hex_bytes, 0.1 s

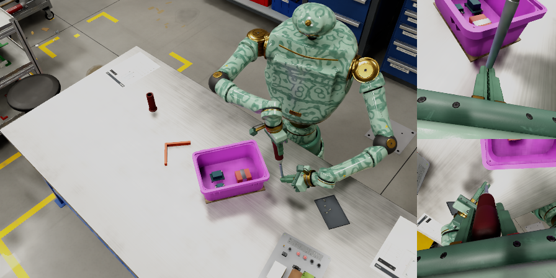R 213 1249 985, 18 98 -10, -36 16 92, 35. L 250 1437 963, -73 57 39, 47 0 88, 2. Base. Camera 1521, -4 76 64, 100 6 0

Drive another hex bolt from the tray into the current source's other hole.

81280680B800800800CC3800800800800800800FF5800800800
